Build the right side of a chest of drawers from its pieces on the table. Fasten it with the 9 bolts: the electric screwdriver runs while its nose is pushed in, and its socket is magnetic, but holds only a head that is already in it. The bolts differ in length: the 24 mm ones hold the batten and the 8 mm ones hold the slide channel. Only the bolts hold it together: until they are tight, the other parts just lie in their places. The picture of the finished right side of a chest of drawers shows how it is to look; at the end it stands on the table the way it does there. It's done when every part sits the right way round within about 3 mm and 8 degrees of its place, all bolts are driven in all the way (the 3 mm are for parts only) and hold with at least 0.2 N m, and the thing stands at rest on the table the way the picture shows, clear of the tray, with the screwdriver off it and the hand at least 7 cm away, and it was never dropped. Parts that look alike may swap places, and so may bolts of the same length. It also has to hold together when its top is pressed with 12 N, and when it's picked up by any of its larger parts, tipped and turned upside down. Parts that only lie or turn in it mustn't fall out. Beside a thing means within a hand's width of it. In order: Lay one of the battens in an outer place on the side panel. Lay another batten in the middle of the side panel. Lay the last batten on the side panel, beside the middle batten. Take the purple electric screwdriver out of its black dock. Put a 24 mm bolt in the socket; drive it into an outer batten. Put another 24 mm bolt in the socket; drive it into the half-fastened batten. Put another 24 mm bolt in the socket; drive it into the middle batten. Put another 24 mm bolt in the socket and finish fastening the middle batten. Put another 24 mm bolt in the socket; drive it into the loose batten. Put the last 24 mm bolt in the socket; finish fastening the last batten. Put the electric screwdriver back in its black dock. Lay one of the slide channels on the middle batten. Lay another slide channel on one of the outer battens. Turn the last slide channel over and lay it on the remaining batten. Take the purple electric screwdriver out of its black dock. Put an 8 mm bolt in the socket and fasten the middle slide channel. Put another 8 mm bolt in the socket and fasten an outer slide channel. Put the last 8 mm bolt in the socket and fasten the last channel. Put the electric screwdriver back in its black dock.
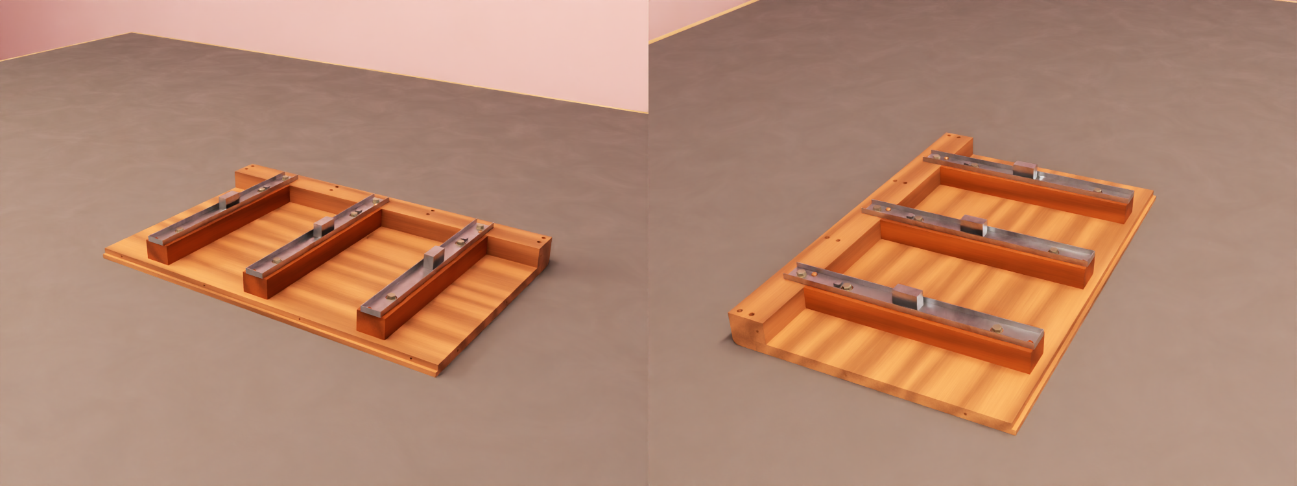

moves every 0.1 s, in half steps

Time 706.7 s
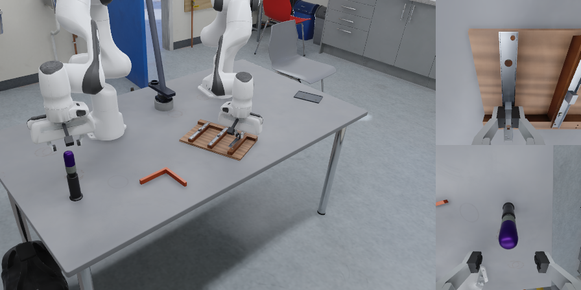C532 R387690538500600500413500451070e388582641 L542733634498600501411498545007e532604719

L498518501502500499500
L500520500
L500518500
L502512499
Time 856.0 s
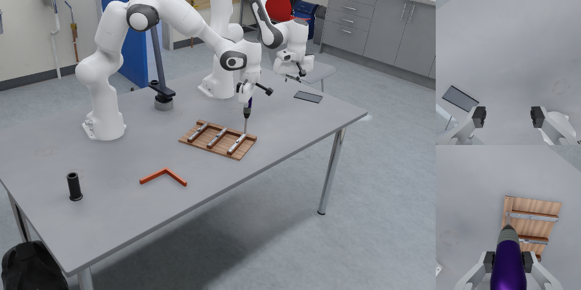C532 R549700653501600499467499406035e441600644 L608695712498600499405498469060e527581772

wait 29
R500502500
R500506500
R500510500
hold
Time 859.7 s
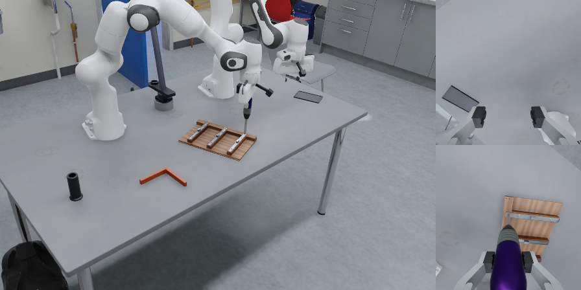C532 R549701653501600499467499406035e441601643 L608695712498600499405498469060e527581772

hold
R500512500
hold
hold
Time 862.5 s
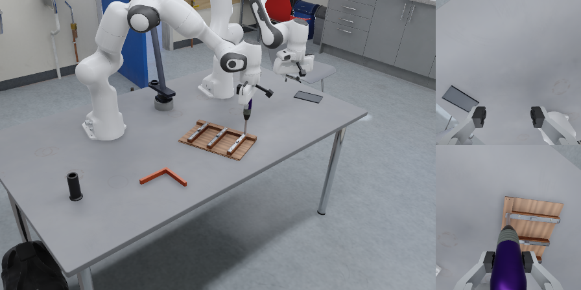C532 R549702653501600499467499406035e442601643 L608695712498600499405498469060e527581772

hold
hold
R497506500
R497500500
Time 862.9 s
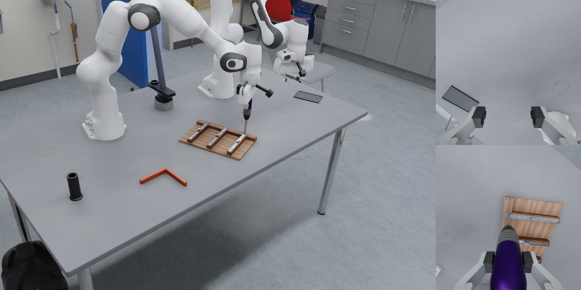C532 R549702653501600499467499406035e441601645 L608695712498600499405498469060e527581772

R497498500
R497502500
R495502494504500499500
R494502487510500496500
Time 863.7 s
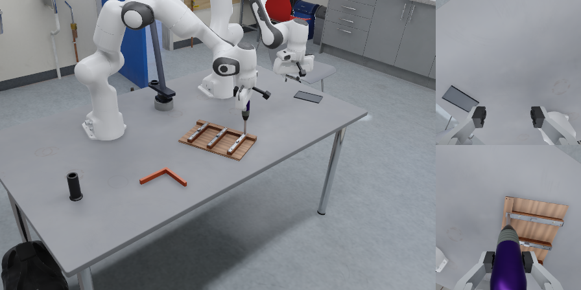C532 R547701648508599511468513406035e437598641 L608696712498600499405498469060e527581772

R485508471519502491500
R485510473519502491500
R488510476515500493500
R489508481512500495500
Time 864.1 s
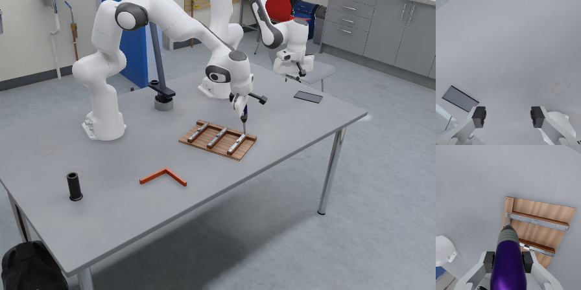C532 R544702642516595528470532410035e434597635 L608695712498600499405498469060e527581772

R491508487507500496500
R494504490504500499500
R496498493
R496488493
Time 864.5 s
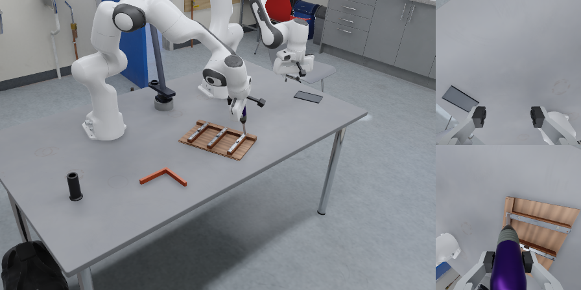C532 R543703639519593533471537412035e433597633 L608696712498600499405498469060e527581772

R495474488
R495462488
R495462488
R494470490
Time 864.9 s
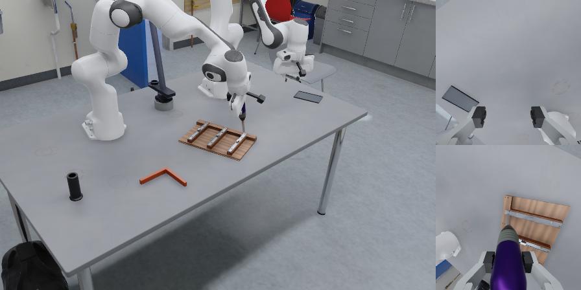C532 R541698637518593532471536411035e430595635 L608696712498600499405498469060e527581772

R498482494
hold
hold
hold
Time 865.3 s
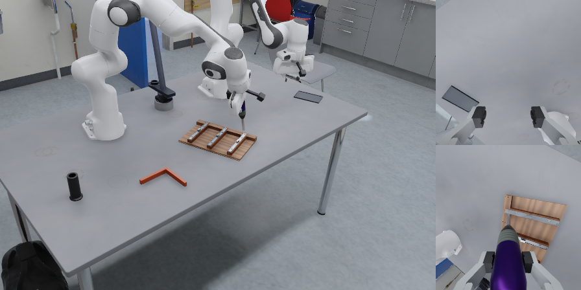C532 R541695636518593532471536411035e429594635 L608696712498600499405498469060e527581772

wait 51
R500496500
R499490498
R496482498500502500500
R488472492501504502500
R474466483500506503500
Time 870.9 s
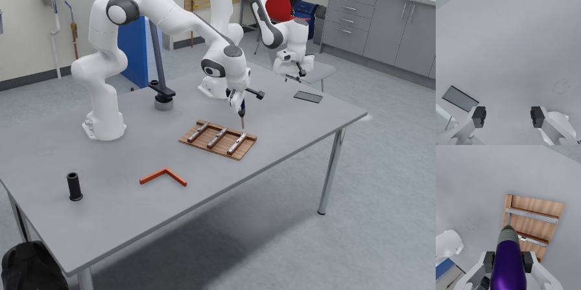C532 R540692636518593532469536412035e427593636 L608696712498600499405498469060e527581772

R457462468498510504500
R441466459498512507500
R428476451499516508500
R418484444498518510500
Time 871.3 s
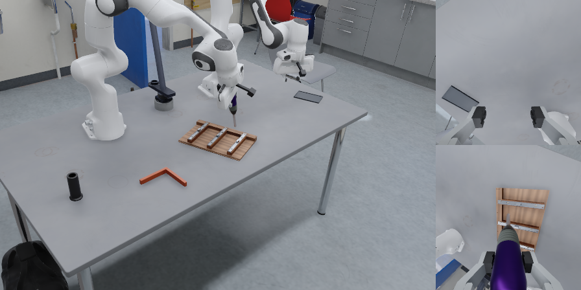C532 R528686628517594529460533415035e417587642 L608696712498600499405498469060e527581772

R408488439498520510500
R404486435498520510500
R404488438498520510500
R404486440496520511500
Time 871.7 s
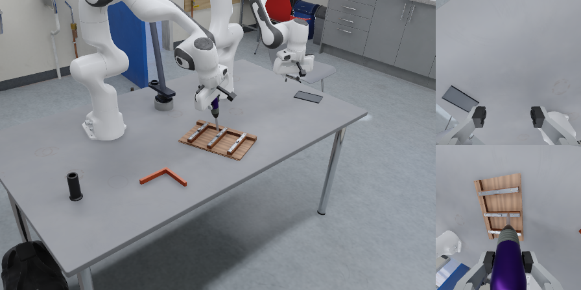C532 R509683615515596525446529421035e406583649 L608696712498600499405498469060e527581772

R402484442496522511500
R402484439496522511500
R403486436498522510500
R403488436498522510500
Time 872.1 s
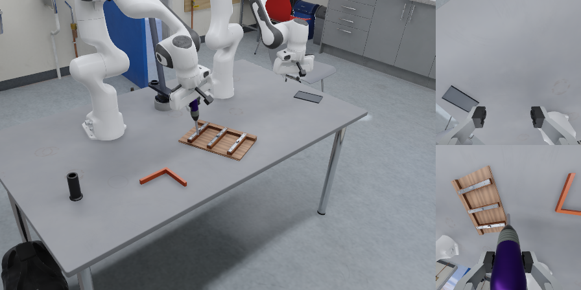C532 R489680603512597521433524430035e396581657 L608696712498600499405498469060e527581772

R403488436497522508500
R405490439495520510500
R409490444497520508500
R410490445497520508500
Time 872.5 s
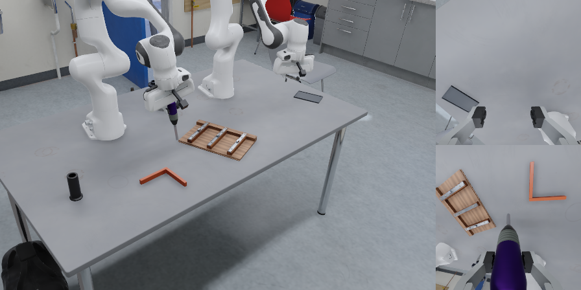C532 R470679591510598517422518441035e390582662 L608696712498600499405498469060e527581772

R408486442495522507500
R405484439494522508500
R401486437497522508500
R400488439497522508500
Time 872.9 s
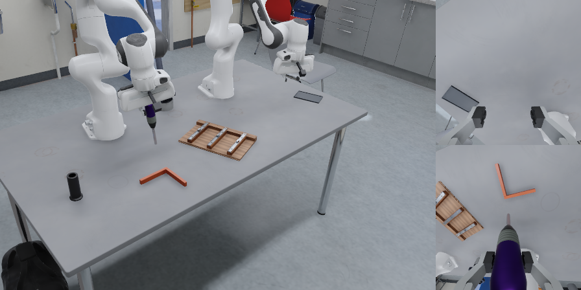C532 R453676580508599513414513451035e387582666 L608696712498600499405498469060e527581772

R402490439495522507500
R402488439494522508500
R403486436495524507500
R403484436494524505500
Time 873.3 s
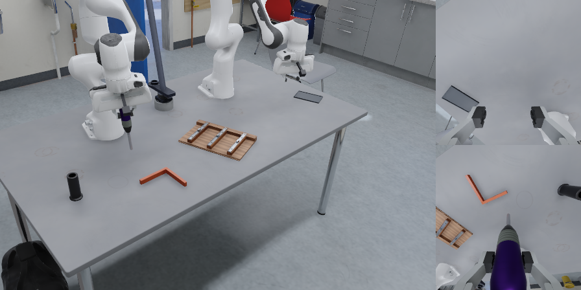C532 R430674566505600508406508468035e387582666 L608695712498600499405498469060e527581772

R403486433494522505500
R401486432494522505500
R403486433494522505500
R405484436494522505500
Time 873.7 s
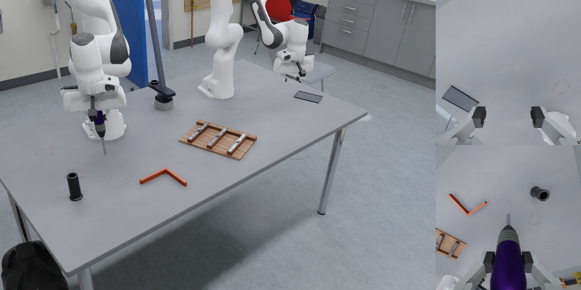C532 R412671554504600504402504481035e387581662 L608695712498600499405498469060e527581772

R411488442494522505500
R417494447494520505500
R430502455494516505500
R443512462495512504500
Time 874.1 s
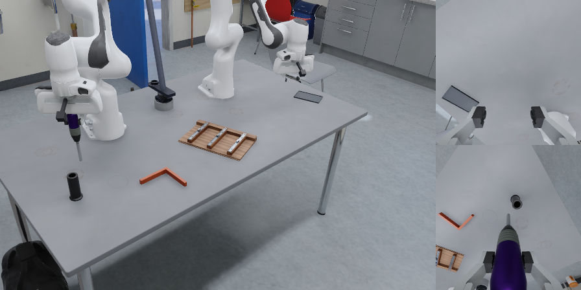C532 R393670542501600500400501497035e387581655 L608695712498600499405498469060e527581772

R461520473496508501500
R477522486498506501500
R492520494
R499514498
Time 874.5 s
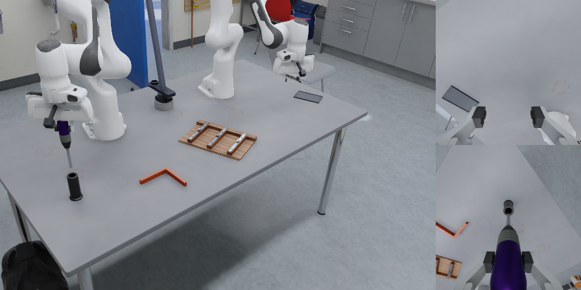C532 R387674538500600499400500502035e387581650 L608695712498600499405498469060e527581772

hold
R500500500
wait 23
R500500500
R500504500499500498500
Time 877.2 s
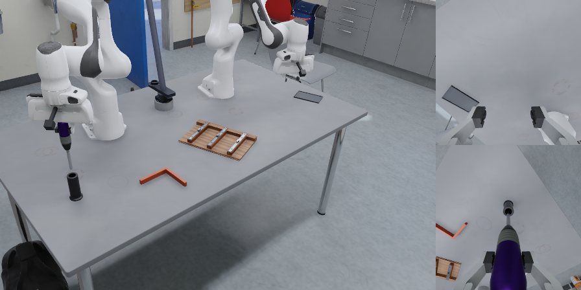C532 R388675538499600498400499502035e387581650 L608695712498600499405498469060e527581772

R502510499
R500518497
R499526498
R497534500
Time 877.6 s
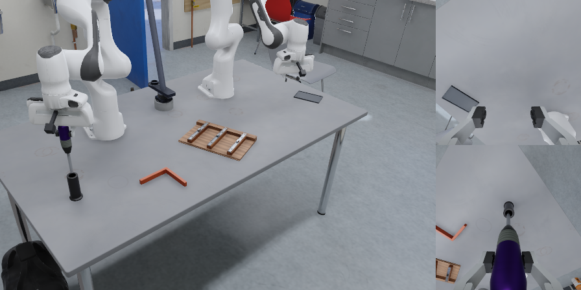C532 R388678538500600498400500502035e388581648 L608695712498600499405498469060e527581772

R500540500
R500548500
R500552500498498501500
R501556502
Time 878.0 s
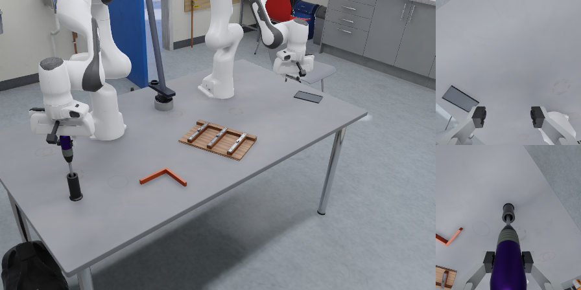C532 R387689538500600498400500501035e388582642 L608695712498600499405498469060e527581772

R501552502
R500548500
R500544500
R500534500
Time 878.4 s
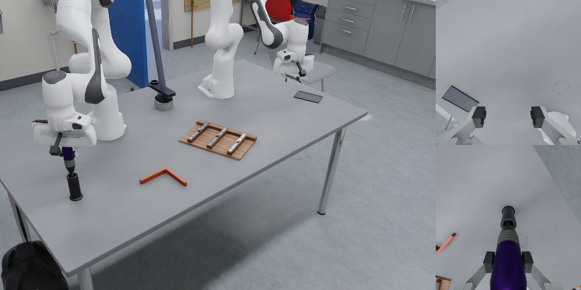C532 R387699538500600498400500501035e389583635 L608695712498600499405498469060e527581772

R500524500
R500518500
R500516500
R500512500
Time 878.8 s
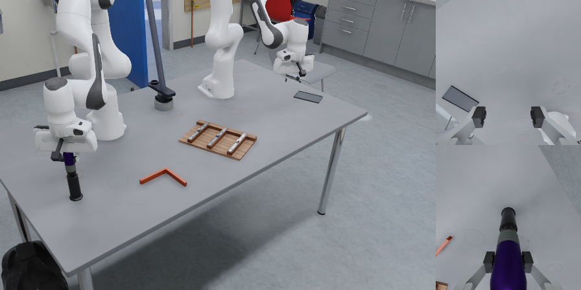C532 R387704538500600498400500501035e389584632 L608695712498600499405498469060e527581772

R500506500
hold
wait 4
R502502499499500498525
hold
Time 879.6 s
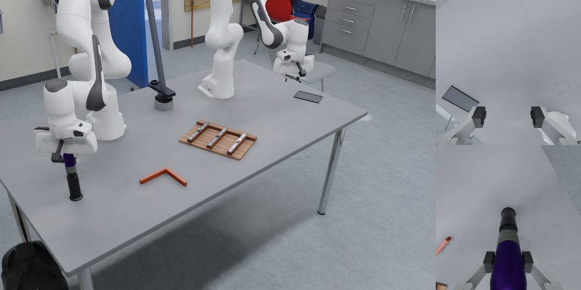C532 R387706538500600498400500501035e389585631 L608695712498600499405498469060e527581772

hold
hold
R498500501
R498494501
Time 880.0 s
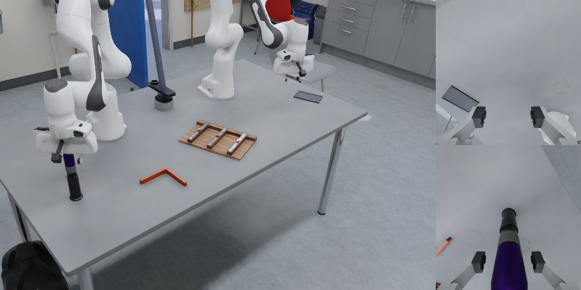C532 R388706538500600498400500501060e389585631 L608695712498600499405498469060e527581772

R500486500
R500472500
R500462500
R500452500
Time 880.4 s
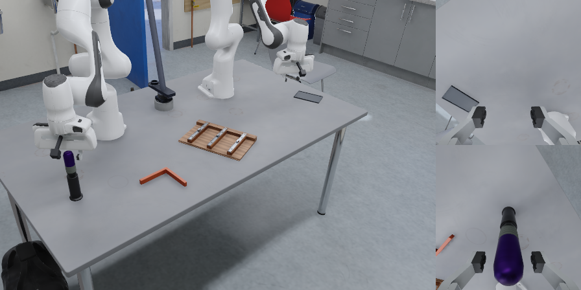C532 R387702538500600497400500501060e389584635 L608695712498600499405498469060e527581772

R500448500
R500450500
R500458500
R500472500
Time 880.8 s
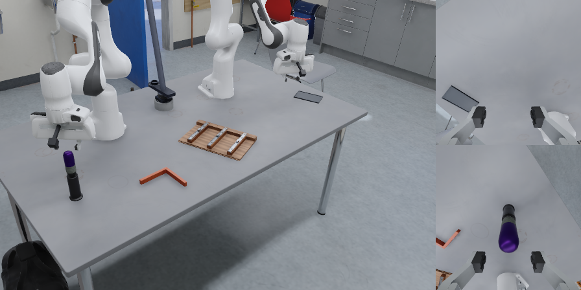C532 R387691538500600497400500501060e388582642 L608696712498600499405498469060e527581772

R500482500
R500492500
hold
hold
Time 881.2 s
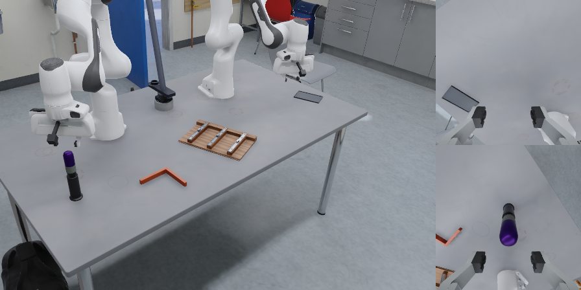C532 R387688538500600497400500501060e388582643 L608695712498600499405498469060e527581772

hold
hold
hold
hold
